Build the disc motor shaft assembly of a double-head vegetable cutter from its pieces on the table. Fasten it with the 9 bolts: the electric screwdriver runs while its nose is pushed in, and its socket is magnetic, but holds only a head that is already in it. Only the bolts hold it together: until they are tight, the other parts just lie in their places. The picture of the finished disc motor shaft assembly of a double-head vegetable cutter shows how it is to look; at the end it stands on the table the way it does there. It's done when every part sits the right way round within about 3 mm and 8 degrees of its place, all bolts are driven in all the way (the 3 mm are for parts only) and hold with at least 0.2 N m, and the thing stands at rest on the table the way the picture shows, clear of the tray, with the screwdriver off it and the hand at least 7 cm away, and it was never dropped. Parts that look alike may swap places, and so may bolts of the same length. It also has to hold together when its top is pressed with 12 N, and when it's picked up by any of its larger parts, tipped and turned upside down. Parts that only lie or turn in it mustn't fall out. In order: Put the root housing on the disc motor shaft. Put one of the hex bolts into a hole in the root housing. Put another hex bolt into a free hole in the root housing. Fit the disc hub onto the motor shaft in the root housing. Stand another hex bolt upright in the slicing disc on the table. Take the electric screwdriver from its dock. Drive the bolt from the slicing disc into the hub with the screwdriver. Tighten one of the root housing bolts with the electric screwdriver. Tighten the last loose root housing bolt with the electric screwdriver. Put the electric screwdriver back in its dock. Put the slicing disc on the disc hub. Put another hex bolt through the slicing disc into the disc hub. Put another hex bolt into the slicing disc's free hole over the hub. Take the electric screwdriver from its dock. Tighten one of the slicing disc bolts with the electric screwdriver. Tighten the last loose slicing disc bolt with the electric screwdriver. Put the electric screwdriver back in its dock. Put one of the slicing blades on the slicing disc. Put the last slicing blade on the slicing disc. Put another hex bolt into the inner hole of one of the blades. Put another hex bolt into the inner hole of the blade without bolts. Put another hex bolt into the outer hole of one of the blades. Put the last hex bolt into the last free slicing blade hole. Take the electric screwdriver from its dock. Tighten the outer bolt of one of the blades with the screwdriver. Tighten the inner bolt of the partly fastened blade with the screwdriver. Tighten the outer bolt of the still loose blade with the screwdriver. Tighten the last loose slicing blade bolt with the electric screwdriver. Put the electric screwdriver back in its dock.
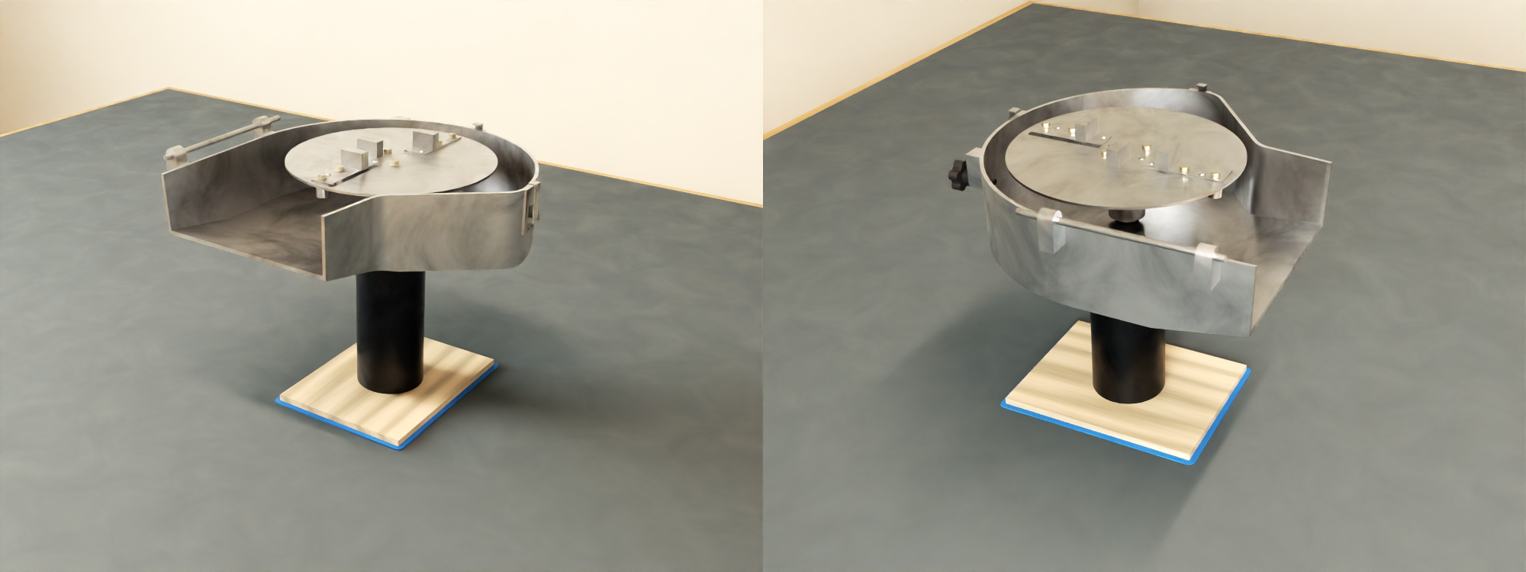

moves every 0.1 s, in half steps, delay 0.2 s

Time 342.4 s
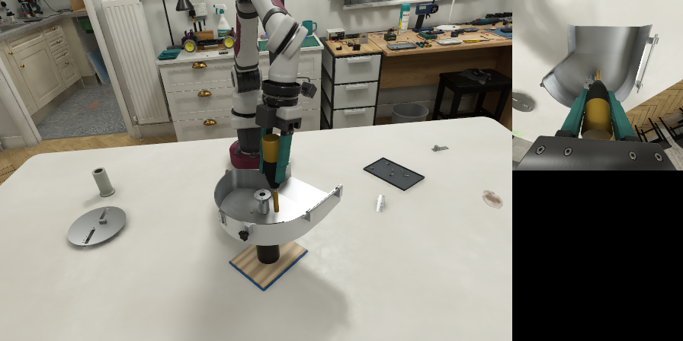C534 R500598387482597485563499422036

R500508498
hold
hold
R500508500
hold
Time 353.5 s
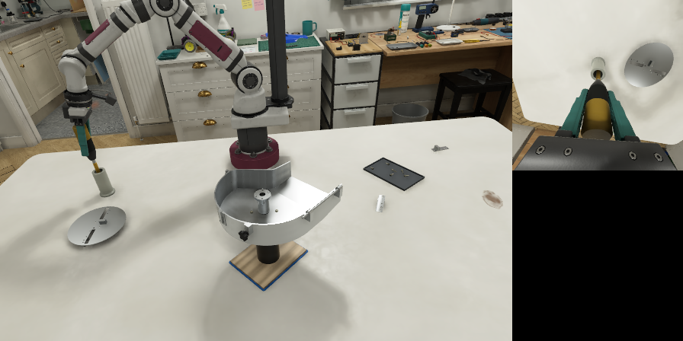C534 R366619464476597495518499402036

R500530502
R500512500
R500502500
hold
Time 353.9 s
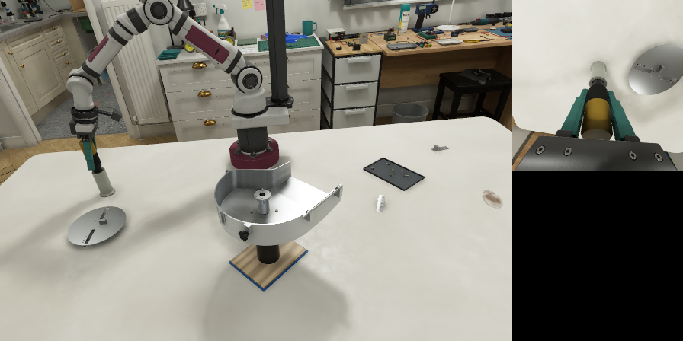C534 R366630464476597495518499402036

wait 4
R500500498500500502520
hold
hold
R500502500
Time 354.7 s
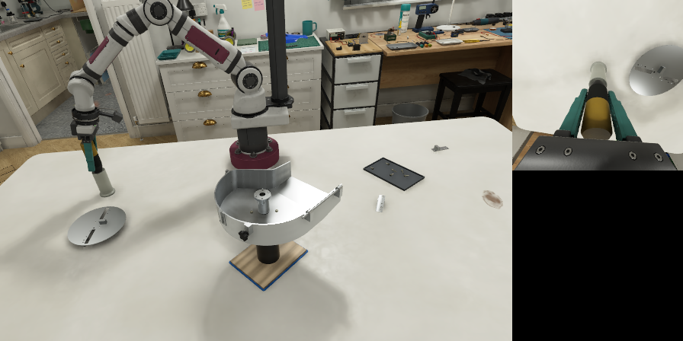C534 R366630464476597495518499402046

hold
hold
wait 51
R500496502
R504482502
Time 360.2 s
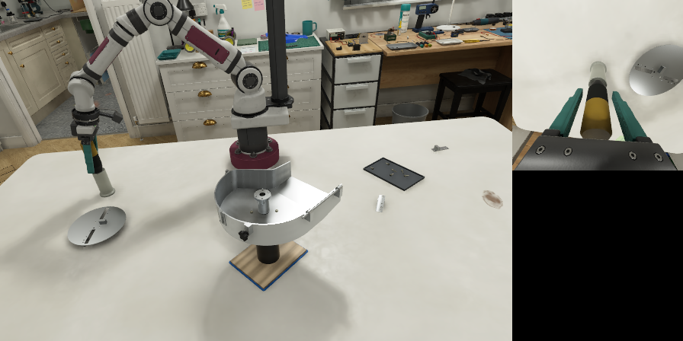C534 R366631464476597495518499402056

R510464501
R512446503
R516432502500502498495
R525426503502504496500
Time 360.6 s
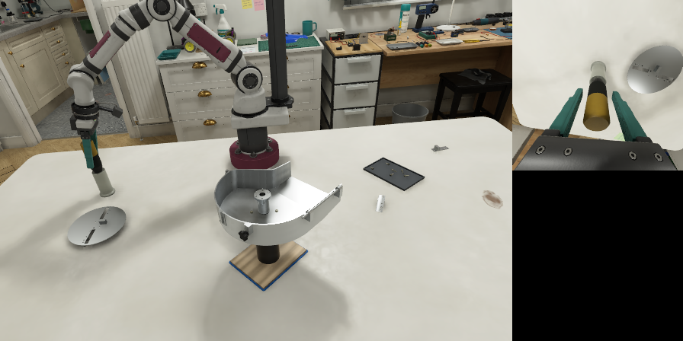C534 R367625464475597495518499402056

R534438498503506492490
R546490479504512481500
R553540456505518475495
R537558435504516479500
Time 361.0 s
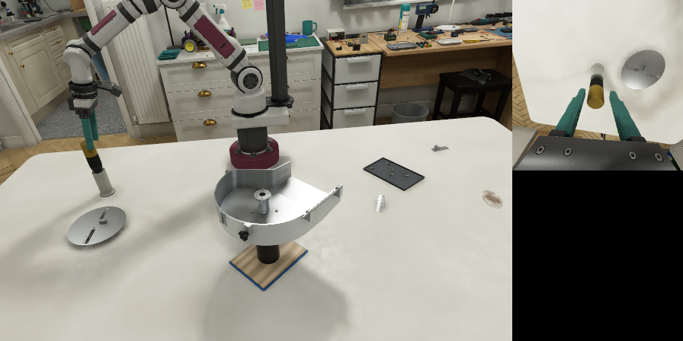C534 R373611464479598497514500401046

R517554420503510488495
R506556415501504492500
R504558417497500494500
R505560421497500494500
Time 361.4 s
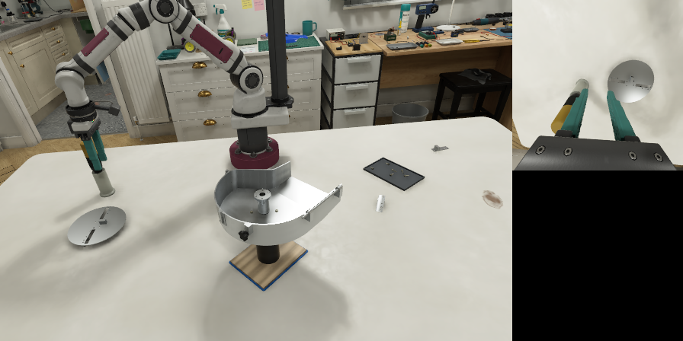C534 R380623449492600502504502400036

R505560425498502496500
R506556431498502496500
R504548443498504498500
R499536458496504500500
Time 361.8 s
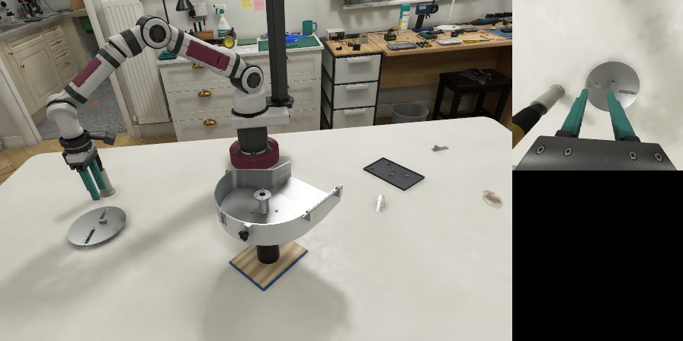C534 R381636432497600502503502400036

R497524472
R496512486
hold
hold
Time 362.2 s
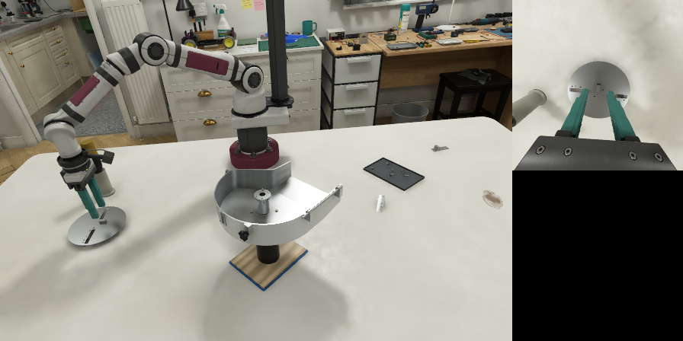C534 R381643424498600501501501400036

R500500500498500500500
hold
hold
hold
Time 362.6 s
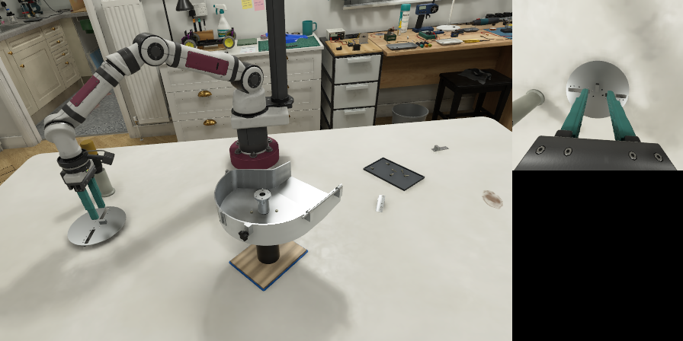C534 R381643424497600500501500400036

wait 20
R500502500500500500488
R498512500
R498524500
R498532500
R498536502
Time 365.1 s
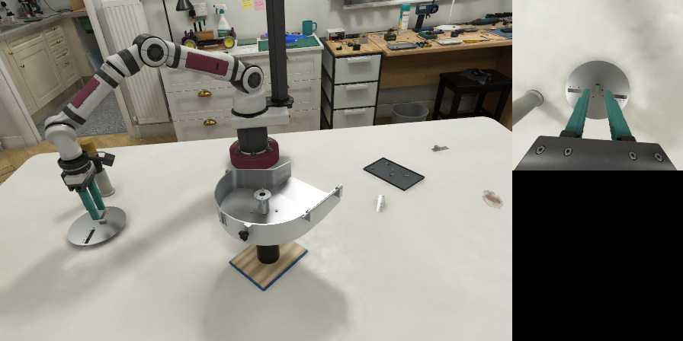C534 R381645424497600500501500400024

R500532502
R500522500
R500512498
hold
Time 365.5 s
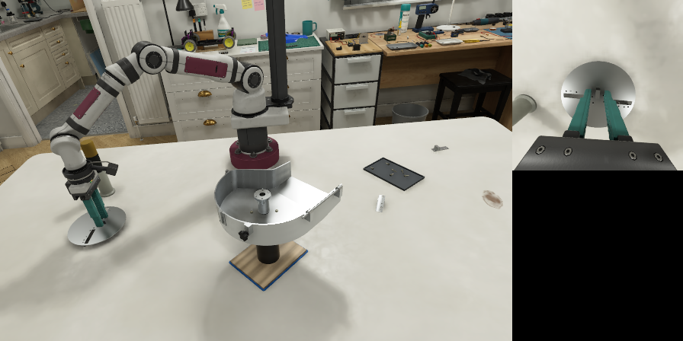C534 R381651424498600500501500400024

hold
R500502500498500500476
hold
hold
R500502498
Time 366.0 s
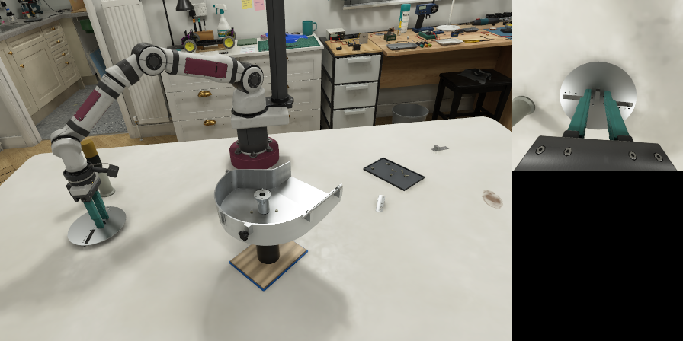C534 R381653424497600499501499400024

hold
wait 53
R500496498
R506480497500500498500
R517462494502502496500
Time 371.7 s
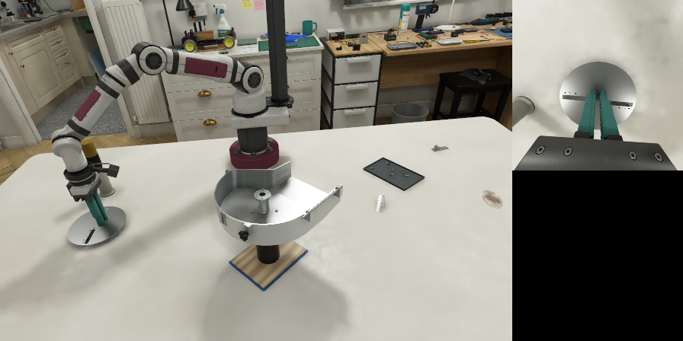C534 R381653424497600499501499400007

R538448483503506492500
R559440471503510490500
R572436463503516492500
R578434459505520493500
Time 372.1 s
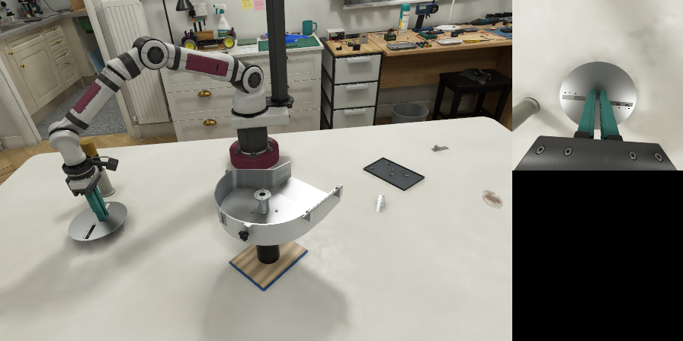C534 R385646422501600500499500400007

R578432457506524495500
R576432459506526497500
R580434461506528499500
R582434462506532501500
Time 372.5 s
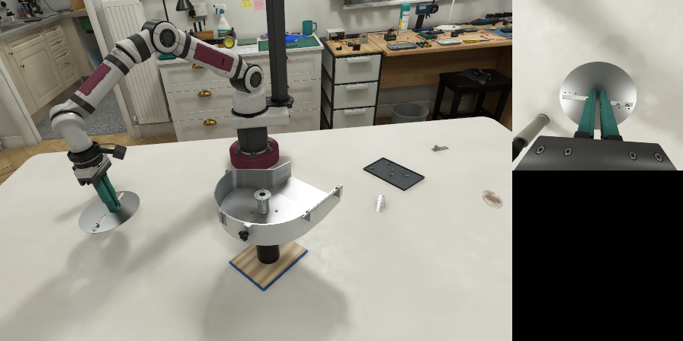C534 R402631413505600503484503401007

R583434466504532502500
R583434470504532504500
R585436472505534506500
R589442472503534508500
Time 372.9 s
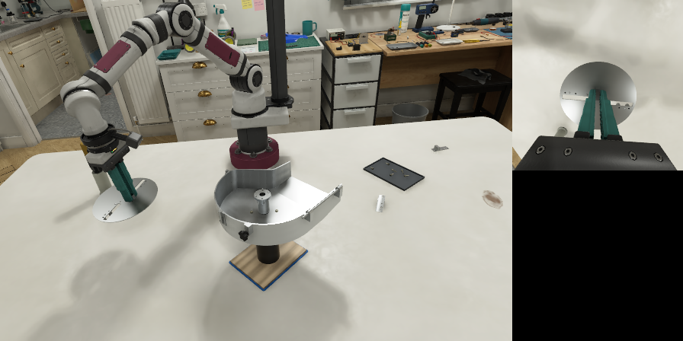C534 R419617405505600506462507408007

R591446471503532508500
R591450469501532506500
R595456469499528506500
R599464468499524506500
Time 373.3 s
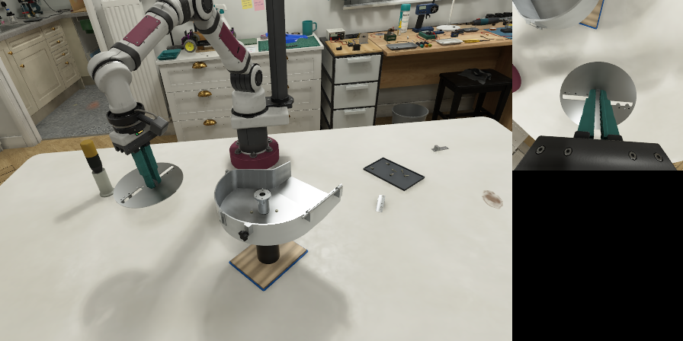C534 R438605398500600508440506420007

R603472472496520504500
R606480474496516504500
R604488476496512502500
R604496476496506500500
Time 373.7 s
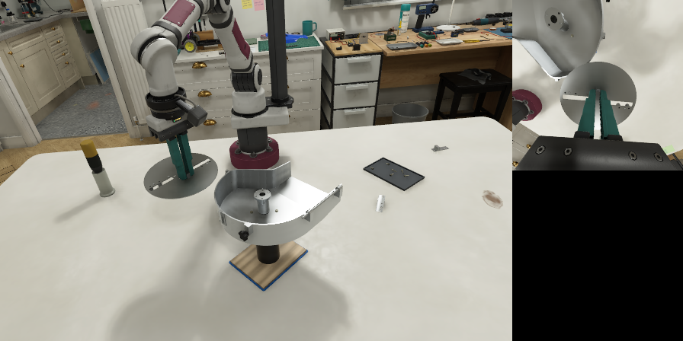C534 R459597391496600507426502433007

R608504475496502498500
R604514478496496496500
R592522481495490494500
R573530486495490494500
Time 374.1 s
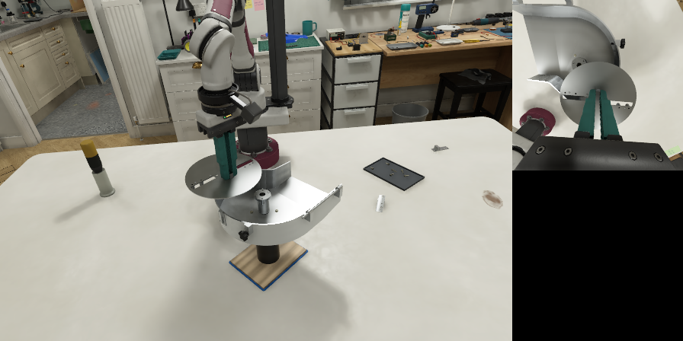C534 R482597385495600504422499438007

R539534491
R514530498
R504516500500498500500
R500504500500498500500
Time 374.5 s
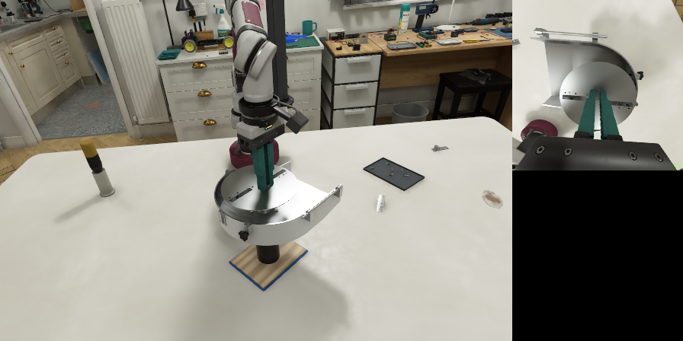C534 R497603382497600501426499433007

hold
R500498500
hold
hold
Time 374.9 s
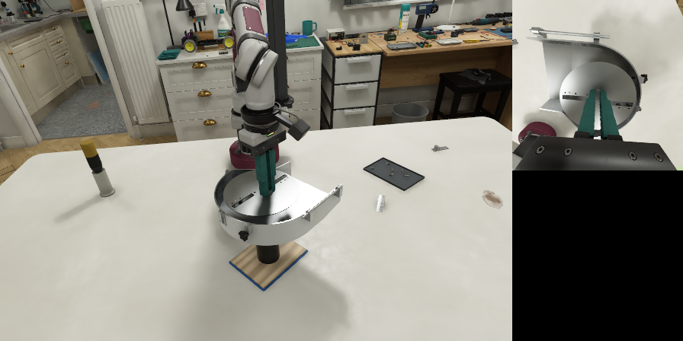C534 R497605382497600501426499433007

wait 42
R502502502
R502506502500500502500
R502508500
R502506500
R500504502
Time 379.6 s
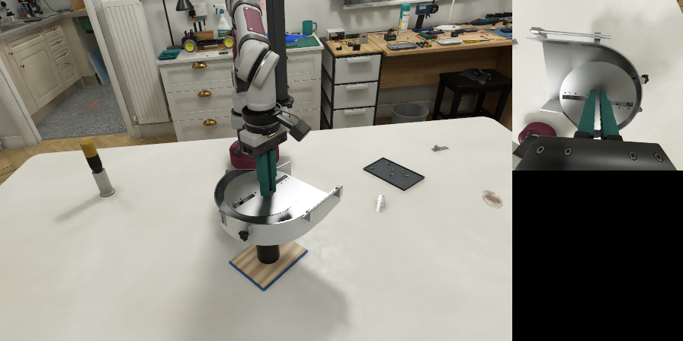C534 R498606383497600501426499433007

R500502502
R500502500500498500500
R498500502500496500500
R498500502502500500500
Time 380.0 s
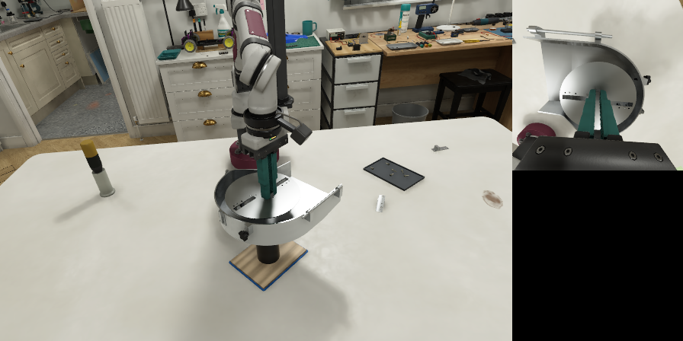C534 R498607383497600501426498432007

R498500500502506500500
R498500498500508500500
R500500496500506502500
R502498498500498502500
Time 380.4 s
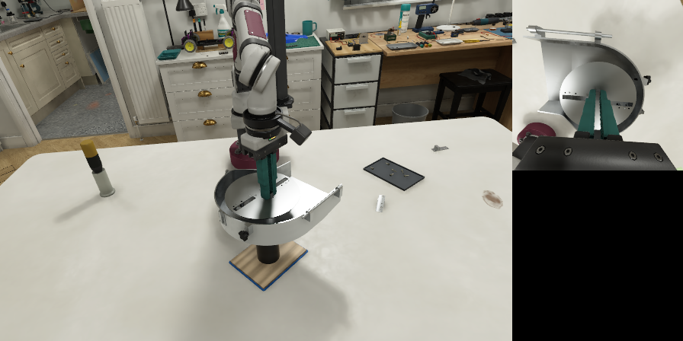C534 R498608383497600502426499433007

R504498500500490500500
R504498502500490500500
R504500502500494500500
R502500502500500498500
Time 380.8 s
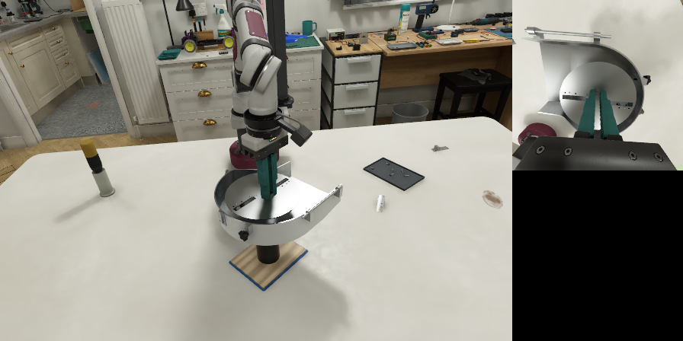C534 R498608382496600502426499432007

R500500502500508498500
R498500502
R498500502500500500500
hold
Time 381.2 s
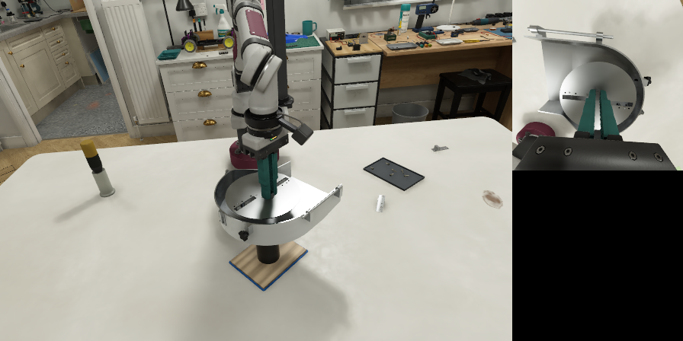C534 R498607383496600502426498432007

R500502500
hold
hold
R500500500
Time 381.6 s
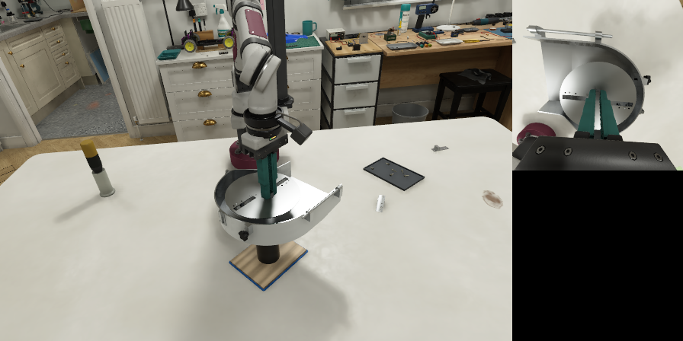C534 R498608383496600501426498432007

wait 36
R500500500500500500515
R500500500500500500513
hold
hold
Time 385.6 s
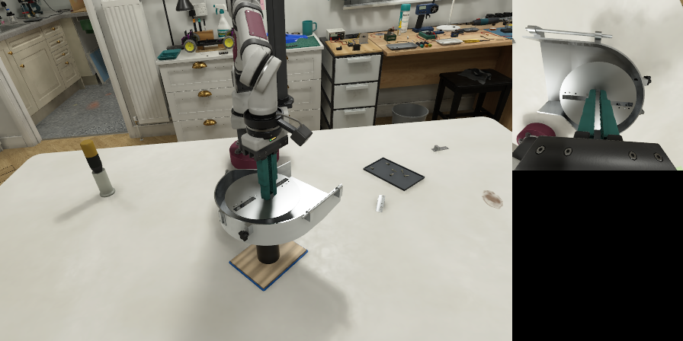C534 R498608383496600501426498432007

hold
hold
hold
hold
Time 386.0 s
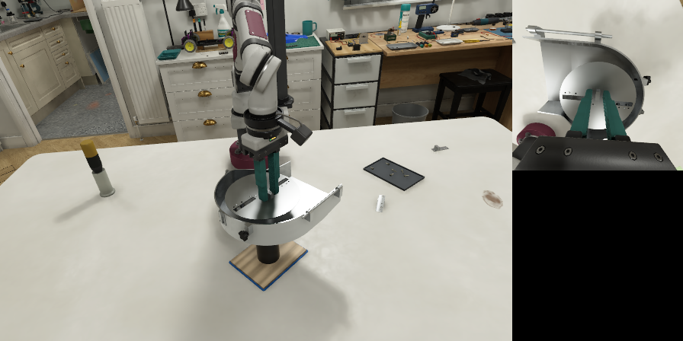C534 R498608383496600502426498432020

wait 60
R500498500
R502482502
R509466509502498500500
R531464527504490498500
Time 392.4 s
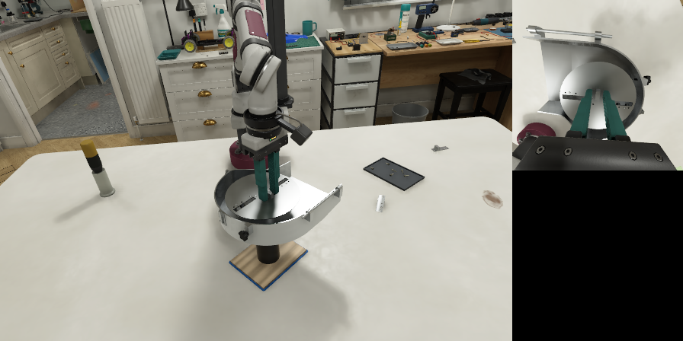C534 R498607383496600502426498432020

R553472542506482497500
R574494552506474499500
R587516556506468499500
R589530558506466501500
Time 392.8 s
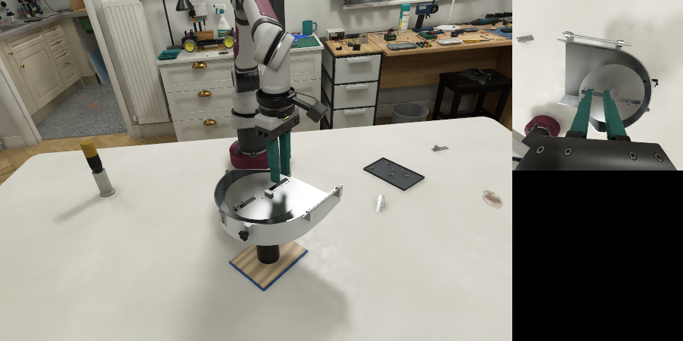C534 R506600389497600504433501426020

R587538558506464501500
R583542559506462499500
R579546559506462499500
R577548560504462500500
